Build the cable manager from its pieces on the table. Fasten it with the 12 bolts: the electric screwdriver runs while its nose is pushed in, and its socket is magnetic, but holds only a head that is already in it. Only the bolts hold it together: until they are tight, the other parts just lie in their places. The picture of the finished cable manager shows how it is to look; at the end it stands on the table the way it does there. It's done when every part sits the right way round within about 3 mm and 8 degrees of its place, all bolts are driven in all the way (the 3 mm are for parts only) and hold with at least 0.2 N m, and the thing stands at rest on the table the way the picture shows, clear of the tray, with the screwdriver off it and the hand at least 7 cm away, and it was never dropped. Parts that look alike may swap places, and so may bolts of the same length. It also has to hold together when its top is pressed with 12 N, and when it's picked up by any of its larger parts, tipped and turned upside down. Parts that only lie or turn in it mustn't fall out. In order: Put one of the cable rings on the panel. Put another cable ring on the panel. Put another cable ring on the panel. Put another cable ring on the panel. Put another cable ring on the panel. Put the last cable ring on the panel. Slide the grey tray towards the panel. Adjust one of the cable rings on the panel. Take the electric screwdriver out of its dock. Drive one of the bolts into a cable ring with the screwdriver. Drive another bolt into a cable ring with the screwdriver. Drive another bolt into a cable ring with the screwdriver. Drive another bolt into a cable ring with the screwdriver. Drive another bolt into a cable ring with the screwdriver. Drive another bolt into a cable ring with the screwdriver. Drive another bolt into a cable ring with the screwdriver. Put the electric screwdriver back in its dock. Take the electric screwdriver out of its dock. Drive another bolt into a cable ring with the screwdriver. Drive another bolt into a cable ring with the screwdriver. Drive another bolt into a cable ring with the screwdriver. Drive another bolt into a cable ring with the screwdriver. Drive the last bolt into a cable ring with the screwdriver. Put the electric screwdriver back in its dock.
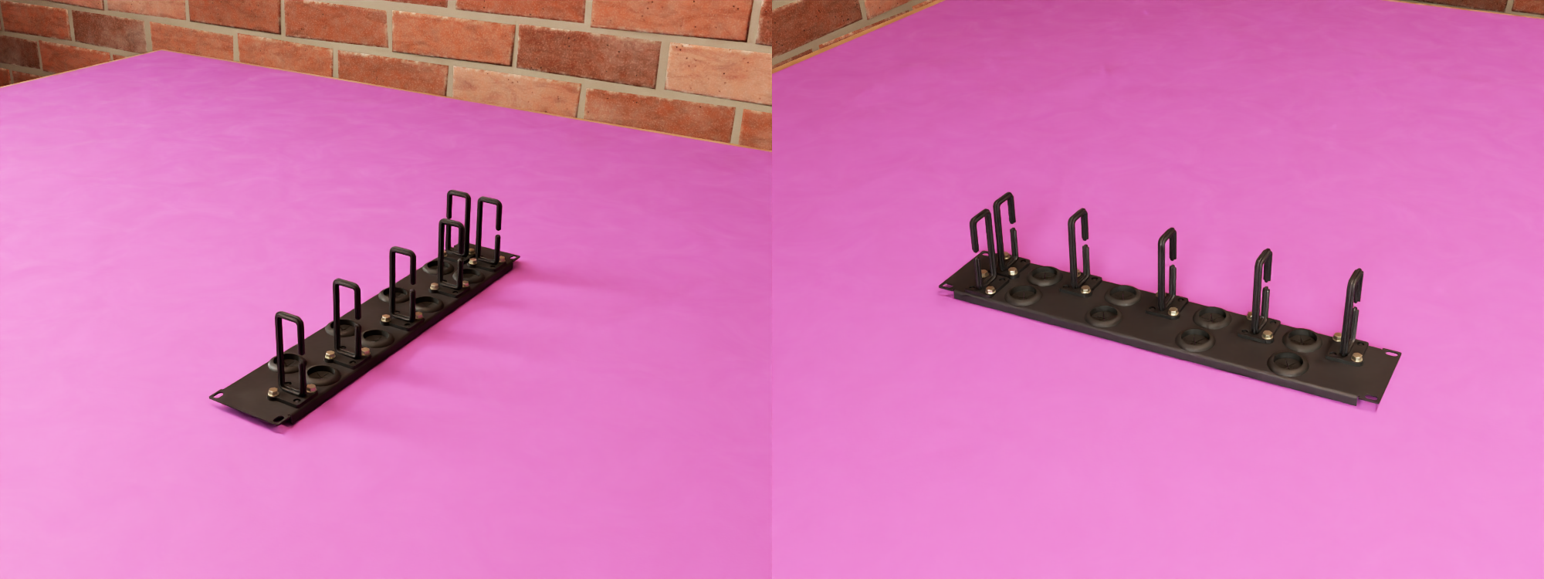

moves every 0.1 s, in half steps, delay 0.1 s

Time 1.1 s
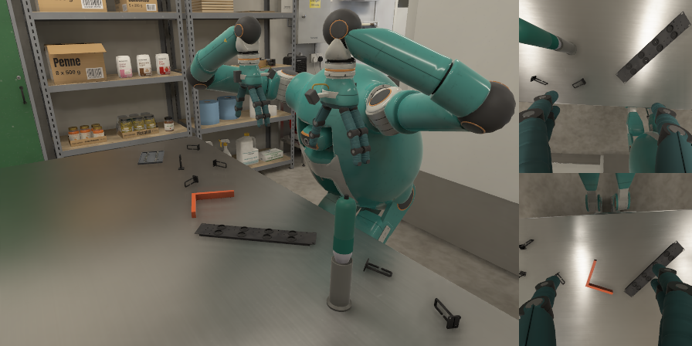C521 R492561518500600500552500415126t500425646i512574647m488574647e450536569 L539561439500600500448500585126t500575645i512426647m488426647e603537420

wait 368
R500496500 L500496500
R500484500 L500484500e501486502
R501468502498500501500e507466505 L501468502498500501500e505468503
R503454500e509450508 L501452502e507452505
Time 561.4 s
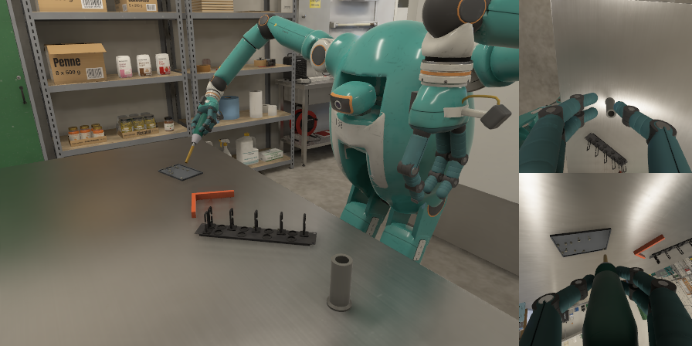C521 R441589591474566429588485454026t500478645i512521646m488521646e511498630 L559556372500600500415500448022t500520645i512481647m488482646e632507386

R493476482529458538500
R495478481528456537500
R495476481528454537500
R495478481528452534500e506492501
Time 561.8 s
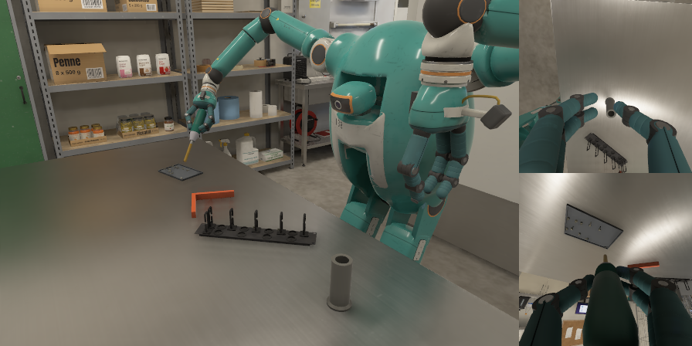C521 R440585588476572435597515481026t500478645i512521646m488521646e512495629 L559556372500600500415500448022t500520645i512481647m488482646e632507386

R495480478528452534500
R495482478527452532500
R498482478527450530500
R497482477527450530500m500480492
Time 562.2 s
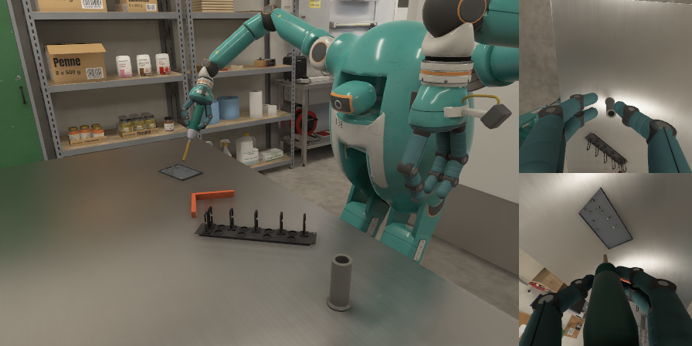C521 R439581583479580444587541526026t500478645i512521646m488521646e512493629 L559556372500600500415500448022t500520645i512481647m488482646e632507386

R497482477524448529500
R498482478524446527500
R497482477524446527500
R495484475525446524500
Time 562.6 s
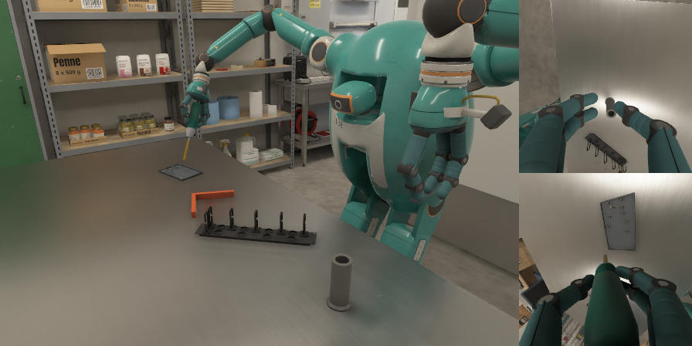C521 R439578579482585451564548560026t500478645i512521646m488521646e512493628 L559556372500600500415500448022t500520645i512481647m488482646e632507386

R495486475523444522500
R494488477523444522500
R494490477522444521500
R494490477522442518500
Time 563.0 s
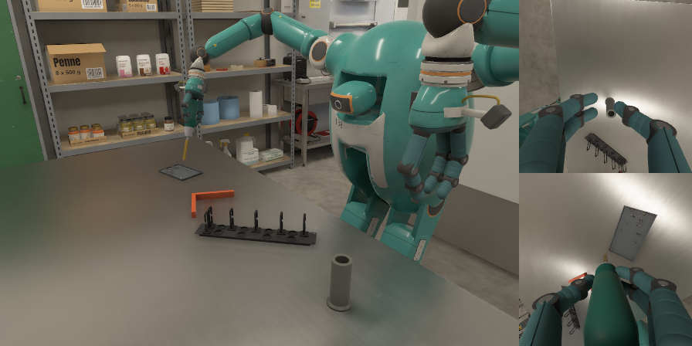C521 R438576574485590460524543587026t500478645i512521646m488521646e509497628 L559556372500600500415500448022t500520645i512481647m488482646e632507386

R494492477522442518500
R494494477523442515500
R494494474521440513500
R492496475520440512500
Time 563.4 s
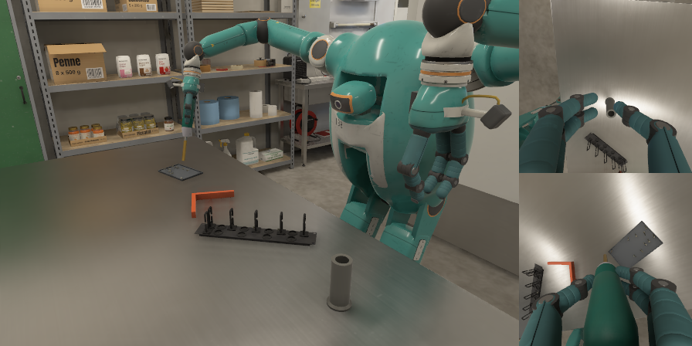C521 R436574569488595470479527594026t500478645i512521646m488521646e504505627 L559556372500600500415500448022t500520645i512481647m488482646e632507386

R491500476520440509500
R489502478519440508500
R488504479519440508500
R488506479519440505500
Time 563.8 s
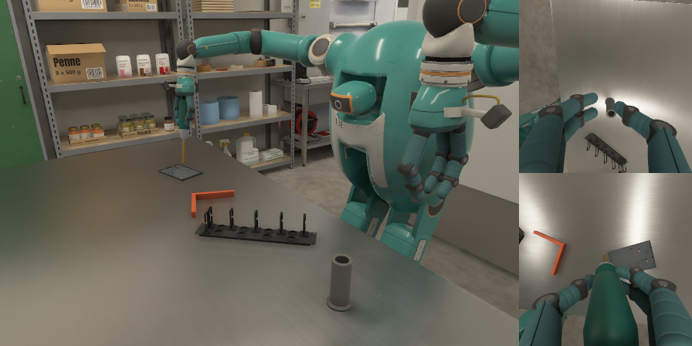C521 R434575564493598480438511578026t500478645i512521646m488521646e497514623 L559556372500600500415500448022t500520645i512481647m488482646e632507386

R488508479520440502500
R486514483518440500500
R484518487517442502500
R485524494514452499500
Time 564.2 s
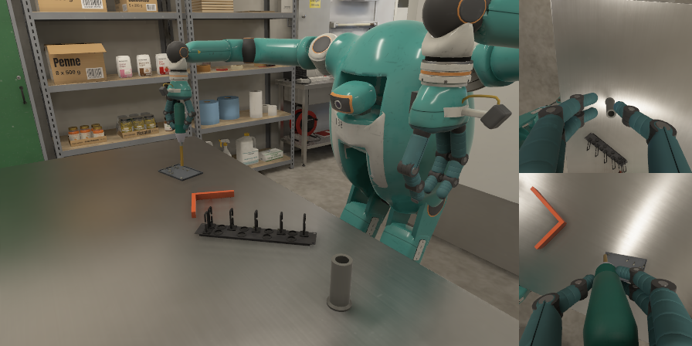C521 R432577560497600492410501543026t500478645i512521646m488521646e490521615 L559556372500600500415500448022t500520645i512481647m488482646e632507386

R488528502512462498500
R494528508507476499500
R499524511503488500500
R500518510
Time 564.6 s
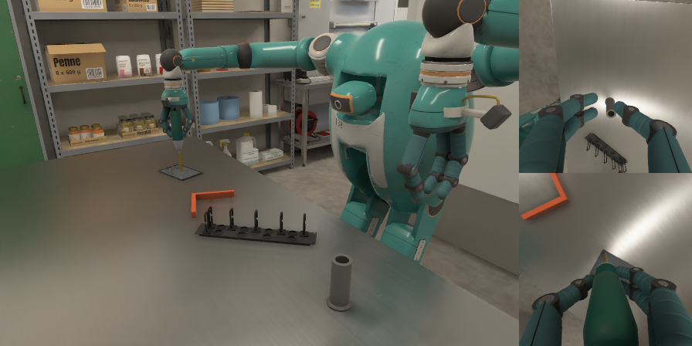C521 R429583561499600499401499516026t500478645i512521646m488521646e487525610 L559556372500600500415500448022t500520645i512481647m488482646e632507386

R501510507
R500504503
hold
hold
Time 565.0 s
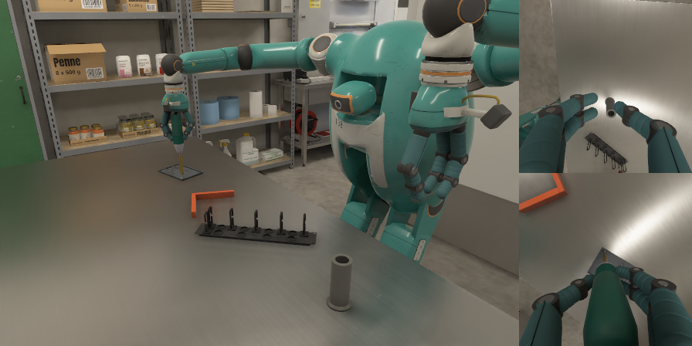C521 R429586562499600500401499514026t500478645i512521646m488521646e487526610 L559556372500600500415500448022t500520645i512481647m488482646e632507386

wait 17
R502498499
R501502494
R500504490
R500508487501500502500
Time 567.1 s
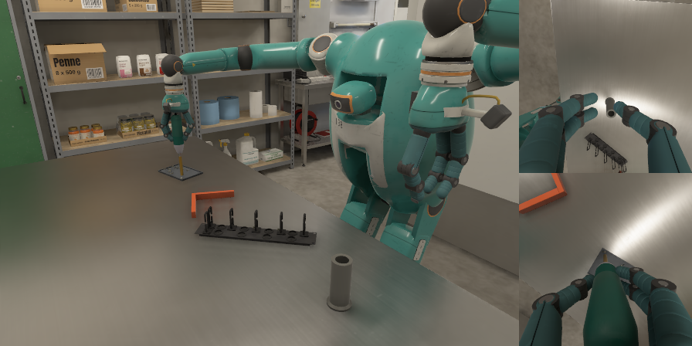C521 R429587561499600500401499514026t500478645i512521646m488521646e487526610 L559556372500600500415500448022t500520645i512481647m488482646e632507386

R500510487
R501510492
R502510496
R502506499
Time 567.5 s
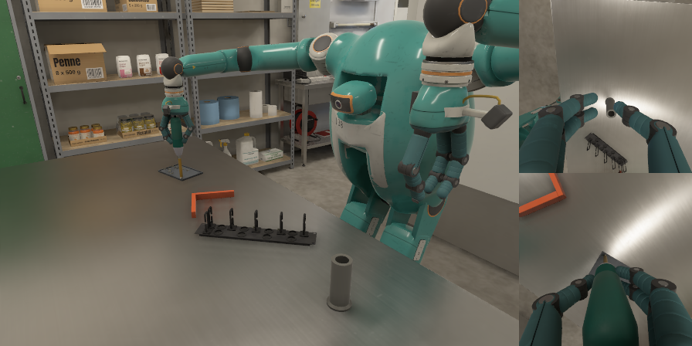C521 R429588559498600500401498514026t500478645i512521646m488521646e486528609 L559556372500600500415500448022t500520645i512481647m488482646e632507386

R500502500
R501502502
R504502505500502500500
R506502508500510500500
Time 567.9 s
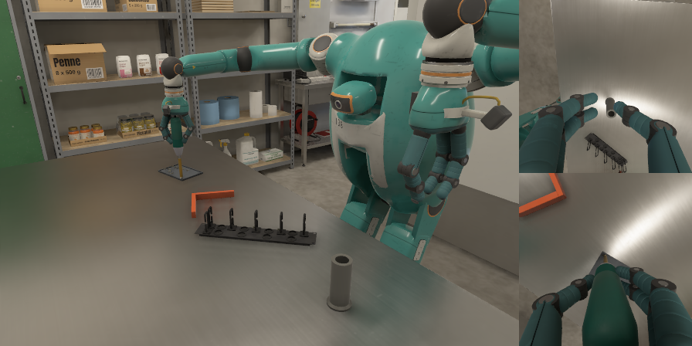C521 R429588559498600500401498514026t500478645i512521646m488521646e486528609 L559556372500600500415500448022t500520645i512481647m488482646e632507386

R508502509500522500500
R505502506499544498500
R503502503499564498500
R501502502500576500500
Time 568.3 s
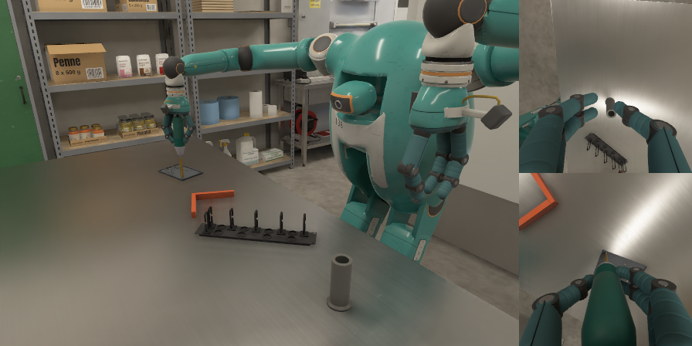C521 R430588561498600500407498537026t500478645i512521646m488521646e487527610 L559556372500600500415500448022t500520645i512481647m488482646e632507386

R500496500500582500500
R500494500500582500500
R499498498500582500500
R499502498500582500500
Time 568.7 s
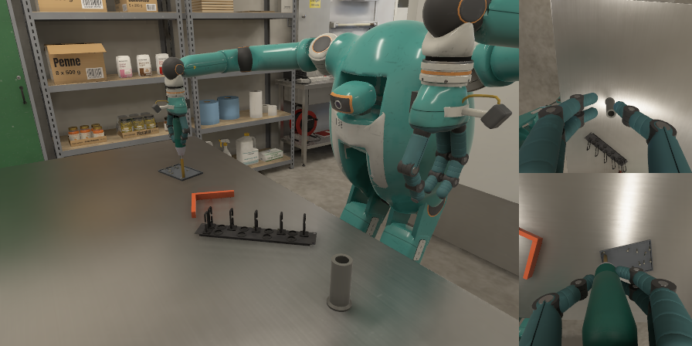C521 R430589561499600502451498587026t500478645i512521646m488521646e487528609 L559555372500600500415500448022t500520645i512481647m488482646e632507386

R499502498500584500500
R500502500500584500500
R500502500500576500500
R501502502500554500500
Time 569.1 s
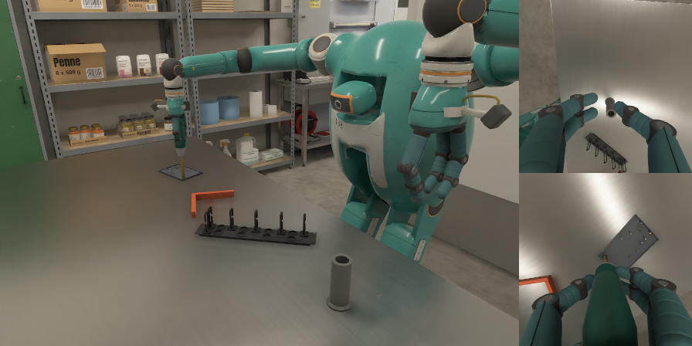C521 R430590560501600501502498600026t500478645i512521646m488521646e486529609 L559556372500600500415500448022t500520645i512481647m488482646e632507386

R501502504500534500500
R504504507500524500500
R504504507502522499500
R505504509502514499500
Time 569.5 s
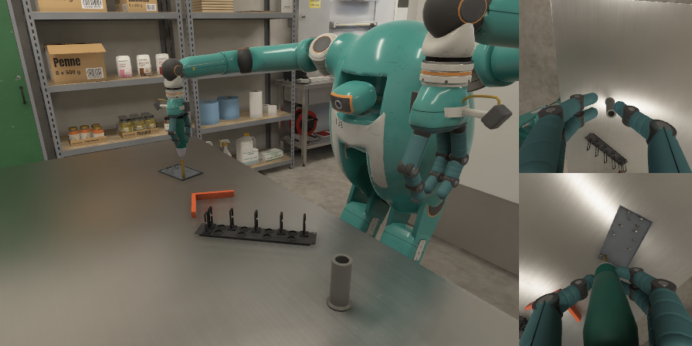C521 R430590561501600501528499596026t500478645i512521646m488521646e487529609 L559556372500600500415500448022t500520645i512481647m488482646e632507386

R505502509500506500500
R502502506500502500500
hold
hold
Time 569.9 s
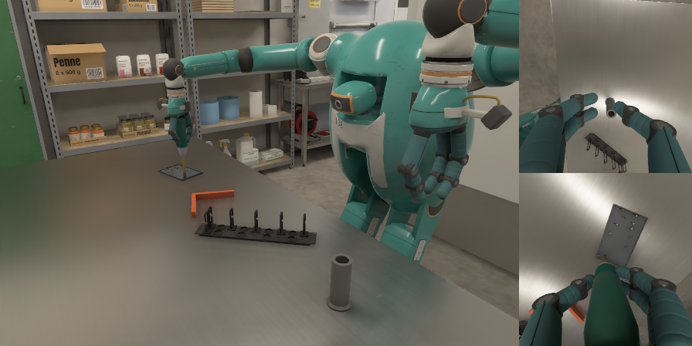C521 R431590562501600501533498594026t500478645i512521646m488521646e487529610 L559556372500600500415500448022t500520645i512481647m488482646e632507386

hold
R501502502
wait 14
R500502500500504500500
R499502498500510500500
R499502498502526499500
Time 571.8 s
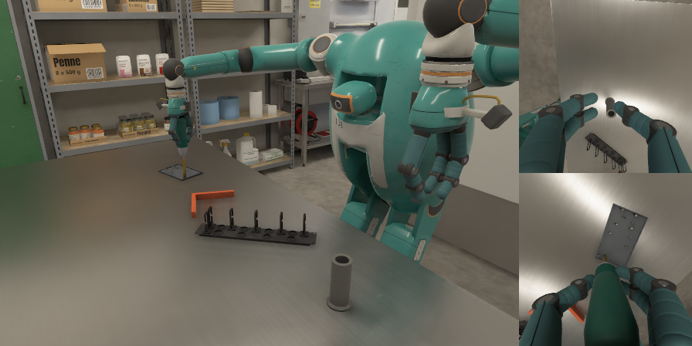C521 R431590563501600501534499594026t500478645i512521646m488521646e487528611 L559556372500600500415500448022t500520645i512481647m488482646e632507386

R497500497502548499500
R499500498500568500500
R499502498500578500500
R498500501500584500500
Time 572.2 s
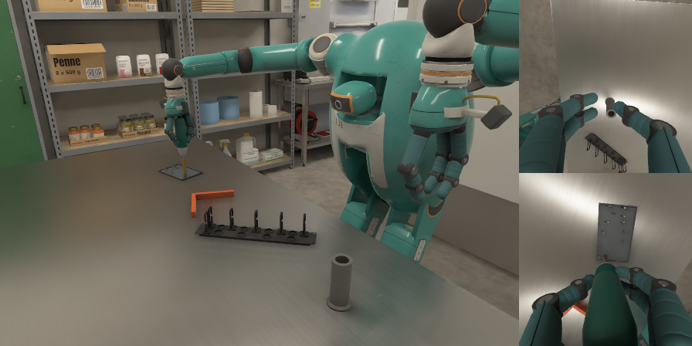C521 R431590562502600501563498578026t500478645i512521646m488521646e487529610 L559556372500600500415500448022t500520645i512481647m488482646e632507386

R498500501500586500500
R500500503500586500500
R500500503500586500500
R500500503500586500500
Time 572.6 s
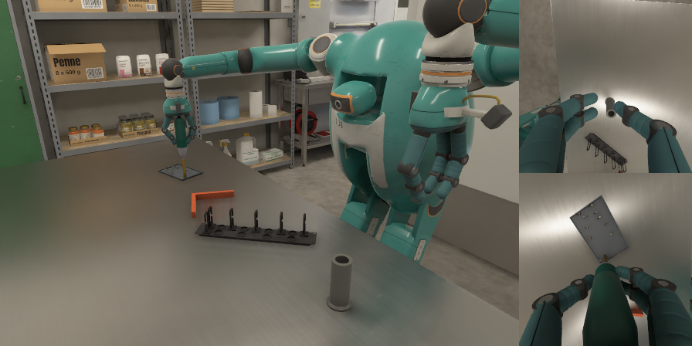C521 R430590562502600500597498526026t500478645i512521646m488521646e487529610 L559556372500600500415500448022t500520645i512481647m488482646e632507386

R500500500500588500500
R500500500500586500500
R501500502500586500500
R503500503500584500500
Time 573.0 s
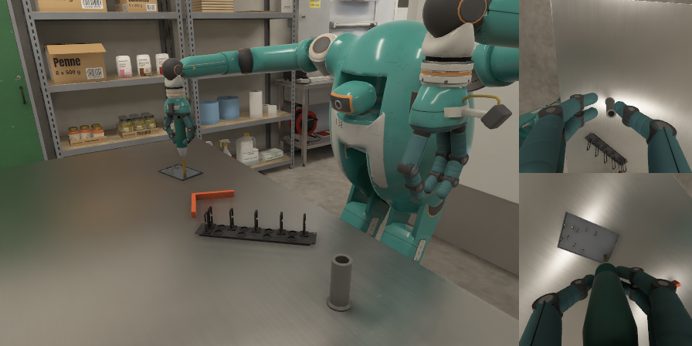C521 R430590563502600499590498456026t500478645i512521646m488521646e488529611 L559556372500600500415500448022t500520645i512481647m488482646e632507386

R501500502500582500500
R500500503500566500500
R500500503500546500500
R500500503500524500500
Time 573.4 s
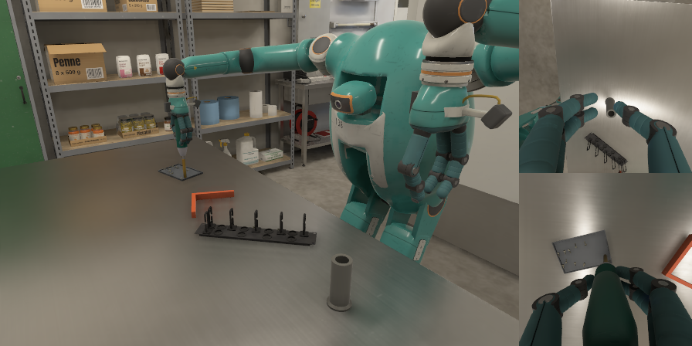C521 R431590563501600498554498416026t500478645i512521646m488521646e488529612 L559556372500600500415500448022t500520645i512481647m488482646e632507386

R498500501499510498500
hold
R500500500500500500500
hold
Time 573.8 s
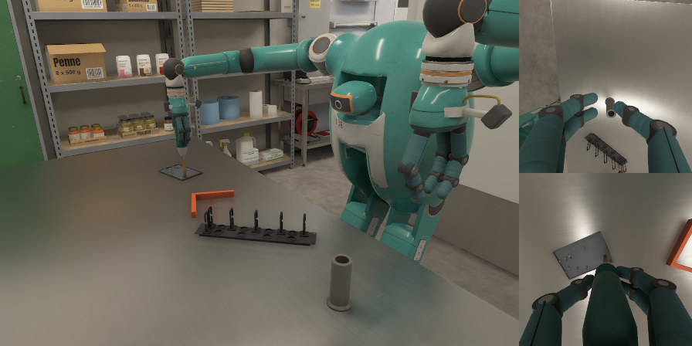C521 R430590564501600497548497412026t500478645i512521646m488521646e488529612 L559556372500600500415500448022t500520645i512481647m488482646e632507386

hold
Re500492500
hold
hold
